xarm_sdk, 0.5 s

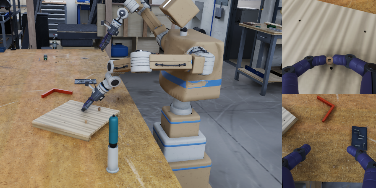R 426 -321 1049, 53 0 -85, 0 -100 0, 70, tips 0 -44 146, 0 43 147. L 568 45 802, 64 -18 -75, -27 -96 1, 8, tips 0 14 130, 0 -11 130. Base. Camera 640 1502 1440, -24 -91 -35, -97 23 5
right.set_servo_cartesian([426.1, -320.9, 1049.0, -179.9, -31.7, -0.2])
right.set_gripper_position(472)
right.move_thumb(0.0, -43.7, 145.6)
right.move_index(0.0, 42.8, 146.9)
left.set_servo_cartesian([568.2, 45.3, 801.7, 179.3, -41.5, -15.0])
left.set_gripper_position(56)
left.move_thumb(0.0, 13.7, 129.8)
left.move_index(0.0, -11.2, 129.7)
base.move(0.0, 0.0, 0.0)

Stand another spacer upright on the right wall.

right.set_servo_cartesian([425.9, -321.0, 1049.0, -179.9, -31.7, -0.2])
right.set_gripper_position(474)
right.move_index(0.0, 43.2, 147.2)
left.set_servo_cartesian([568.6, 46.5, 794.3, 179.4, -41.5, -15.0])
left.set_gripper_position(89)
left.move_thumb(0.0, 16.9, 129.7)
left.move_index(0.0, -14.4, 129.7)
